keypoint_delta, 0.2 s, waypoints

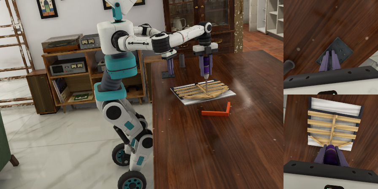R 305 516 1494, -1 100 -1, 98 1 20, 35. L 140 645 1982, 0 100 0, -67 0 -75, 10. Base. Camera 663, -5 37 93, 99 13 0

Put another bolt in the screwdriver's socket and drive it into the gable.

R500505499535500507467500493 L500502500 B500500500
